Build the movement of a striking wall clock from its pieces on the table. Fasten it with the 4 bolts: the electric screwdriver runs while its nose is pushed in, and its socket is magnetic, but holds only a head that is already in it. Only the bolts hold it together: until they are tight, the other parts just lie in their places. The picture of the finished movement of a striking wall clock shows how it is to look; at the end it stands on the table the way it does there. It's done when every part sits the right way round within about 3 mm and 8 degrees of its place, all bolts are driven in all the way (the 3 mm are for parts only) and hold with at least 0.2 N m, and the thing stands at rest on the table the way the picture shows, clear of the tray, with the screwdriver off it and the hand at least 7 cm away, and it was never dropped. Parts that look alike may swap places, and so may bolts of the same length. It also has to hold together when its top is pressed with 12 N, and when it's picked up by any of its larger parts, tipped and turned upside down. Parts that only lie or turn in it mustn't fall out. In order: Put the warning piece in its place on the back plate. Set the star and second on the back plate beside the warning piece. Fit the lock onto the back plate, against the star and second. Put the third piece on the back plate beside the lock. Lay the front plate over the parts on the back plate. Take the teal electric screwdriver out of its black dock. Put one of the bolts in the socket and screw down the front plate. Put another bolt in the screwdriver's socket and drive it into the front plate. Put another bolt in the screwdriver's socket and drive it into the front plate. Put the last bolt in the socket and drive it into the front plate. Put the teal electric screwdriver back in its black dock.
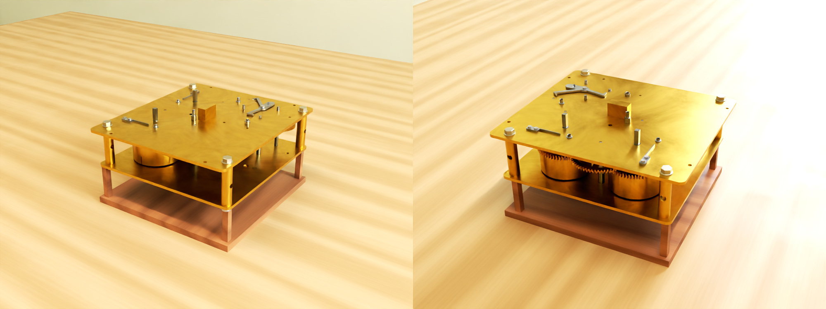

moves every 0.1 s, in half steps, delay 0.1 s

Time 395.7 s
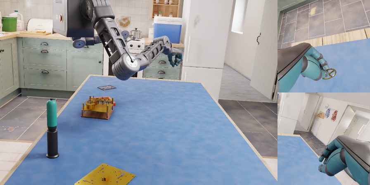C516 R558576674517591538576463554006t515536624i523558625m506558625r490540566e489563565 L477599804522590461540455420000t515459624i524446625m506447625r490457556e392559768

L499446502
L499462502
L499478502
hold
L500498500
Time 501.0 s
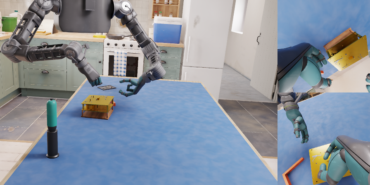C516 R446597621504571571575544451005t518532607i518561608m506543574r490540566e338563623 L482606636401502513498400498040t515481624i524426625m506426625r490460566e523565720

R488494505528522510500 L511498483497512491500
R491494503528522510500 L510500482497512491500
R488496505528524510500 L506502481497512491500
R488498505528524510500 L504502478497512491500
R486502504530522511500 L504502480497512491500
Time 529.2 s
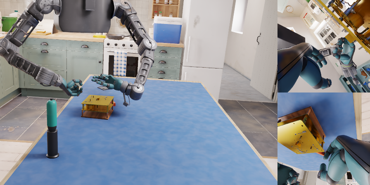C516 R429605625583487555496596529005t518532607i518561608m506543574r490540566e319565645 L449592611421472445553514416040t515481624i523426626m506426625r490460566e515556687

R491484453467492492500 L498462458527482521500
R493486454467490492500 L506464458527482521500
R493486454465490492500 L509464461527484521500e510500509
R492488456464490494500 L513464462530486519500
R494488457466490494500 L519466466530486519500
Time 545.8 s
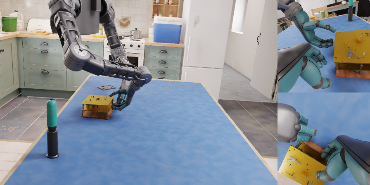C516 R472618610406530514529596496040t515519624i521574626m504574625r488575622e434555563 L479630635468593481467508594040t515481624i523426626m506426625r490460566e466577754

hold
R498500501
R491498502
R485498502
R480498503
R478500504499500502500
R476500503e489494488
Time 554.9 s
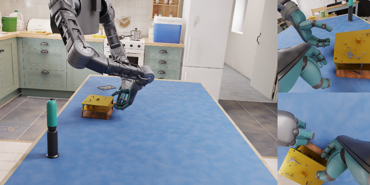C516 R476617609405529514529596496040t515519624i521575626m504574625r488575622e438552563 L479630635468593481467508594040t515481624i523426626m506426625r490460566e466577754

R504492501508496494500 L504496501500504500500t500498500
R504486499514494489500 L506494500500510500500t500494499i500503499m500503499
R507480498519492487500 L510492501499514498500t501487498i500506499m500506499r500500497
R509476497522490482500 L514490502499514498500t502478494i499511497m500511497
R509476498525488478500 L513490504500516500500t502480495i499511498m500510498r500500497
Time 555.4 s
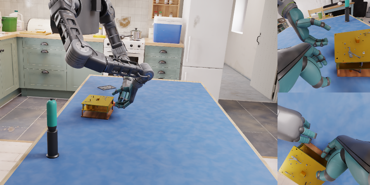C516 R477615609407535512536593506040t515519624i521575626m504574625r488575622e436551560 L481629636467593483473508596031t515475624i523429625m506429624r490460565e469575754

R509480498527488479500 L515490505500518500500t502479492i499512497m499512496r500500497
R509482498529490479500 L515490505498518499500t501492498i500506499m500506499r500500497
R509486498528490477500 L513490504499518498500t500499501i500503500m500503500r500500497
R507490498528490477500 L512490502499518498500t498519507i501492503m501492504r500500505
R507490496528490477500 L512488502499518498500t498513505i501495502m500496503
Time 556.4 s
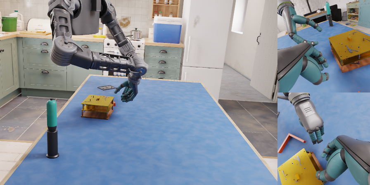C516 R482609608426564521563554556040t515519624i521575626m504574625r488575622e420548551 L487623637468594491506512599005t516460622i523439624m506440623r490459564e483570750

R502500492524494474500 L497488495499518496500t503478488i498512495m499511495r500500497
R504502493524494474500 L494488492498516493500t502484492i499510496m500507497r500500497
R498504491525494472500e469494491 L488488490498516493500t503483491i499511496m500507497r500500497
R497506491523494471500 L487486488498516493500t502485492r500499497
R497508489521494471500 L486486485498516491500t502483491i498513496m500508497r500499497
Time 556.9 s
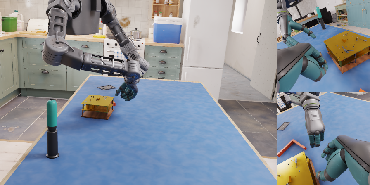C516 R483609607440574532568526568040t515519624i521575626m504574625r488575622e413547550 L485620636471596494521512597000t517448618i523442623m505447621r490460560e485569748

R497512489521494471500 L479488485499514489500t503481489i497516494m500510496r500499497
R493514488519494470500 L474488482499514489500t503480488r500499498
R489516486518494468500 L471486479499514489500t503479487i497517493m499510495
R488518484516496467500 L467486478500514487500t503478487m498510495r500499499
R488522484516496467500 L464486475500512487500
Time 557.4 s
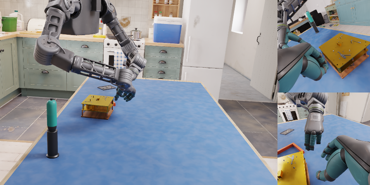C516 R482613604460581543567494574040t515519624i521575626m504574625r488575622e404548549 L480617632480598497535511593000t517448619i524443624m507449621r490458556e487568743

R486526483514494467500 L460488473502510488500i495517493m500507496
R485532481510492465500 L460488473502510488500t504486491i496513494m501503499
R482538482508492465500 L458490473502510486500
R482542484508492465500 L460490473500510485500
R482544484507492469500 L463490477502508488500i497512495m500502499
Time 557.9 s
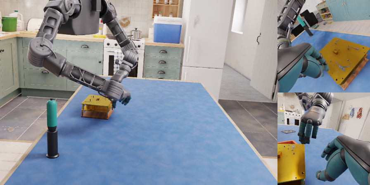C516 R480620600483584551557466575040t515519624i521575626m504574625r488575622e397551552 L470614625491600499545505589000t516438614i523449622m505457617r490457556e487569735

R486542485504494474500 L468490480501508490500m500503499
R493532488501496482500 L478492483500506492500
R496522493502496488500 L486496490t503488492
R501510498
R500504500 L498500499
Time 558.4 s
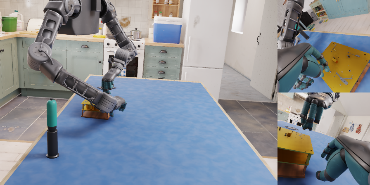C516 R477629596498584554544452576040t515519624i521575626m504574625r488575622e395557557 L464612620500600500550500586000t515436613i524452622m505458618r490457556e486569728

hold
R500500500500500500500
hold
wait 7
L505500504
L510502507
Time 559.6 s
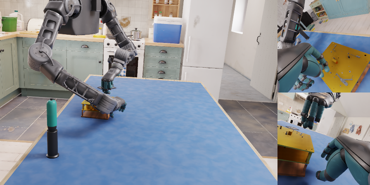C516 R477630596499584555543451576040t515519624i521575626m504574625r488575622e395557557 L464612620499600500550500586000t515435613i524453622m505459617r490457556e486569728

L516506511
L515510513
L515514513
L512518510
L507520504
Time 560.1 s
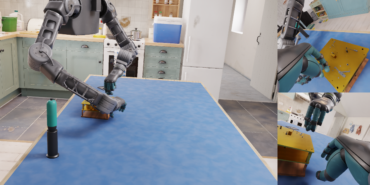C516 R477630596499584555543451576040t515519624i521575626m504574625r488575622e395557557 L467614623499600500550500586000t515435613i524453622m505459617r490457556e487569731

L500518500
L498512499
L498506499
hold
L501502498
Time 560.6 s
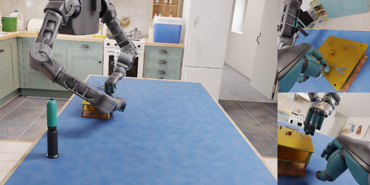C516 R477630596499584555543451576040t515519624i521575626m504574625r488575622e395557557 L467617623499600500550500586000t515435613i524453622m505459617r490457556e486569732

hold
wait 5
L502502501
L502504501
L502506501
L500506500
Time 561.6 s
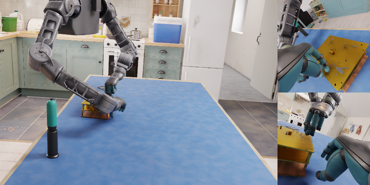C516 R477630596499584555543451576040t515519624i521575626m504574625r488575622e395557557 L468618623500600500550500586000t515435613i524453622m505459617r490457556e486569732

L500506500
L498504499
L498504499
L498506501
L499508502
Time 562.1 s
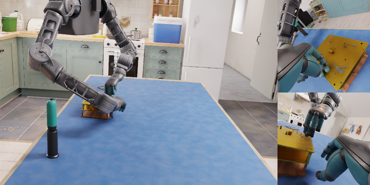C516 R477630596499584555543451576040t515519624i521575626m504574625r488575622e395557557 L468619623499600500550500586000t515435613i524453621m505459617r490457556e486569732

L499510502
L501510502501500498500
L501512504
L501514504t504491494
hold
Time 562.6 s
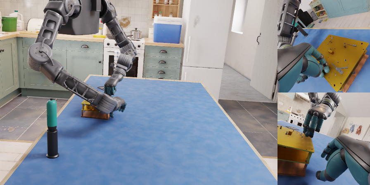C516 R477630596499584555543451576040t515519624i521575626m504574625r488575622e395557557 L467620622500600499550501586000t515435613i523455620m505459617r490457556e486570732

L503514503
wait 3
L503514505
hold
hold
Li498504499
L503512505
L504508507
L505502506i498505498
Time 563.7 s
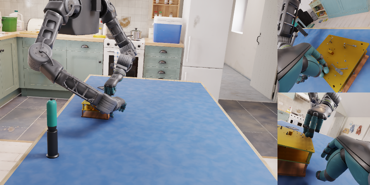C516 R477630596499584555543451576040t515519624i521575626m504574625r488575622e395557557 L467620622500600499550501586000t514435613i522456620m505459617r490457556e486570731

L503494505t505491494
L501484502i498507497
L500474500i499508496
L501474498i499509496
L501478498
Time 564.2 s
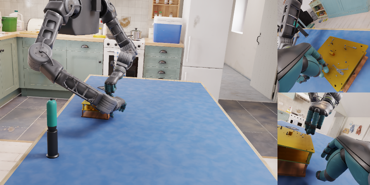C516 R477630596499584555543451576040t515519624i521575626m504574625r488575622e395557557 L467616623500600500550500586000t514434613i522453621m505459617r490457556e487569732

L500484500t505491494
L500488500
Lm500502499
L500498500
Lm500503499
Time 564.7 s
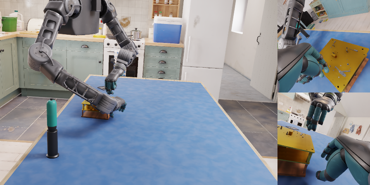C516 R477630596499584555543451576040t515519624i521575626m504574625r488575622e395557557 L468613623500600500550500586000t516433613i522453622m505460617r490457556e488568732

Lt503491494i497510495
hold
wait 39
R500494500 L500494500
R502486501 L502484501
R507476506498500501500 L510472507499496502500
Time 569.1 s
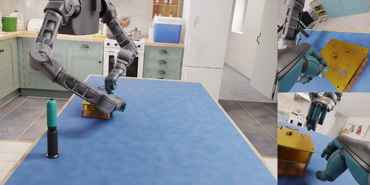C516 R477630596499584555543451576040t515519624i521575626m504574625r488575622e395557557 L467612623500600500550500586000t516433613i523453622m505460617r490457556e488568732

R516470517494500505500e503482482 L523464515497490503500
R530466532489504507500 L536460525494482505500
R546468543485506510500 L550462536492476506500
R555470546482512511500 L561470541490470505500e505490568
R562472544480516511500 L566478545490466505500
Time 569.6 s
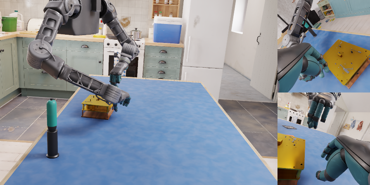C516 R483622602495588548547459578040t515519624i521575626m504574625r488575622e397553554 L474603628497600496540505592000t516433613i523453622m505460617r490457556e489567740

R564470531481522507500 L570480546489464507500
R563468521482526505500 L569482548489464507500
R559468513485528502500 L569480550490466505500
R554466508487530500500 L569480550492466506500
R551464503490530499500 L569480550492464506500
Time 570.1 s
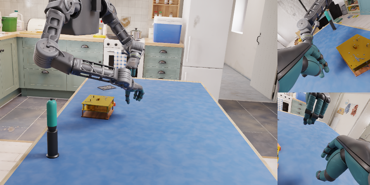C516 R501614609498594533567477571040t515519624i521575626m504574625r488575622e405551551 L494597641495599484506516599000t516433613i523453622m505460617r490457556e487563762

R549460496492532498500 L569480550490464505500
R547460491494532498500 L569478548490464505500
R541460487495532496500 L571478548493464504500
R540458485495532496500 L571478548493464504500
R537460482497532495500 L571480548491464503500
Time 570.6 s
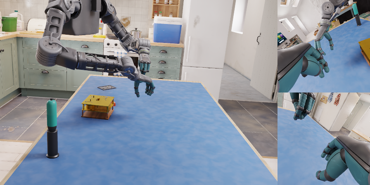C516 R512604608507596526582479553040t515519624i521575626m504574625r488575622e407549550 L511592652496597475476523594000t516433613i523453622m505460617r490457556e483560773

R533460479500532494500 L572480546491464502500
R530460478500532494500 L571478548493462502500
R528460477500532494500 L569478548493462502500
R528460477502532494500 L569478550494464500500
R525458472502532492500 L568478552494464498500
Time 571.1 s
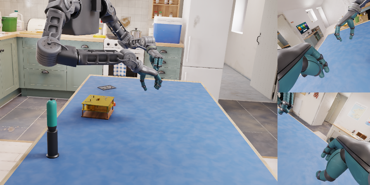C516 R522594602519596521593476527040t515519624i521575626m504574625r488575622e407549550 L530586665503595468445528579000t516433613i523453622m505460617r490457556e478557781

R521458471502532492500 L570478552492462498500
R517460470505532491500 L570478552492462498500
R514460469505532491500 L573476551495464496500
R512462468505530491500 L568478545495466496500
R510464472502526492500 L561482539495470496500
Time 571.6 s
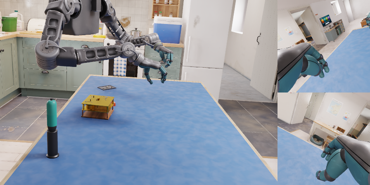C516 R527583594531593517595468498040t515519624i521575626m504574625r488575622e404554554 L549580678515592465423533555000t516433613i523453622m505460617r490457556e474558784

R506474479502520494500 L545488530497476497500
R504482487501514496500 L529490521499484498500
R501492490 L516494511501490498500
R499496496501502498500e499494496 L507498504501496498500
R501498498
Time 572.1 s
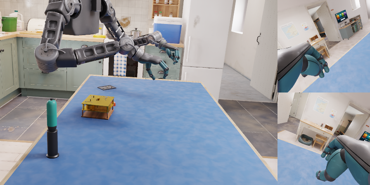C516 R529576589538591514592464483040t515519624i521575626m504574625r488575622e403557557 L560576686524591466415536538000t516433613i523453622m505460617r490457556e473560782

hold
hold
hold
hold
R501502498t500499500m500501500r500501499
R499504489496498501500
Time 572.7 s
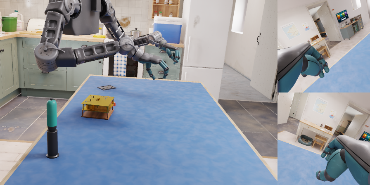C516 R529576588539591514592464482040t515519624i521575626m504574625r488575622e403556556 L560576686524591467415537538000t516433613i523453622m505460617r490457556e473560782

R494510477491496502500t500497500i500503499m500503500r500503500
R490516455484492504500
R487524438478490504500t500495500i500505500m500505500r500505500
R482530421474488505500
R473540415469488505500t500494500i500505500m500505500r500505500
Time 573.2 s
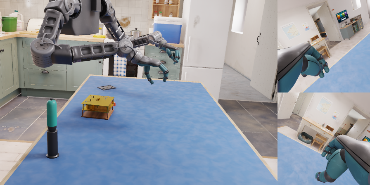C516 R527580577536593504593464493048t515515624i521579625m504579625r488579622e401551551 L560576686524591466415537538000t516433613i523453622m505460617r490457556e473560782

R468542411467490507500t500496500
R462542411467492505500t500495500i500505500m500505500r500504500
R457544414467494505500t500496500i500504500r500504500
R451546419465496504500t500495500i500505500m500505500r500505500
R446544421465498504500t500496500i500504500m500504500r500504500
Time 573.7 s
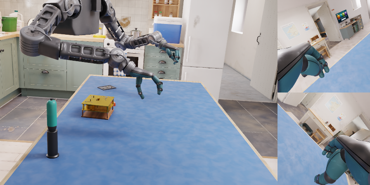C516 R517592553532592479595469510062t515509624i521585625m504585625r488586622e392538545 L560576686524591466415537538000t516433613i523453622m505460617r490457556e473560782

R441542424465502504500t500495500i500505500m500505500r500505500
R438538427465506504500t500496500i500504500m500504500r500504500
R435536433463510504500t500495500i500505500m500505500r500505500
R431534438463514504500i500503500
R430532442465516504500t500497500i500503500m500503500r500503500
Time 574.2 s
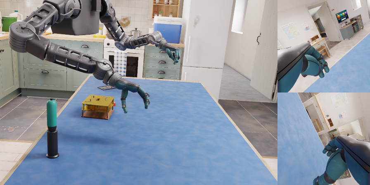C516 R501602533528581449596477515075t515502624i521592625m504592625r488593622e381535546 L560576686524591466415537538000t516433613i523453622m505460617r490457556e473560782

R430526448467518505500e457526533
R433520453467522507500
R435516460467524507500
R435516466469524507500
R436514470471524508500
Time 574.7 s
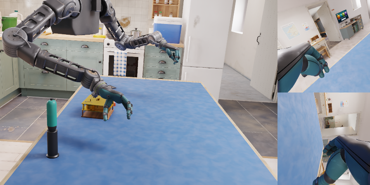C516 R482607519512563424599484503079t515500624i521594625m504594625r488595622e370542555 L560576686524591466415537538000t516433613i523453622m505460617r490457556e473560782

R438510471472526508500e483526530
R441506474472528508500
R442506478474528509500
R442504485476528512500
R443502487476530512500
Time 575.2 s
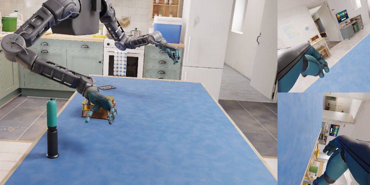C516 R465608512488543411598490482079t515500624i521594625m504594625r488595622e365550563 L560576686524591466415537538000t516433613i523453622m505460617r490457556e473560782

R445500488476530512500e506524523
R447500490477530514500
R446498492479530515500
R443498494481532515500
R445500494481532515500
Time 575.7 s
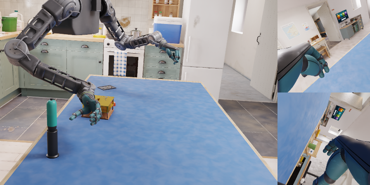C516 R449607509459521411590496458079t515500624i521594625m504594625r488595622e366556570 L560576686524591467415537538000t516433613i523453622m505460617r490457556e473560782

R449500495483530516500
R454500499485526516500
R460500501488522513500
R471500500491518510500
R482502499494512507500
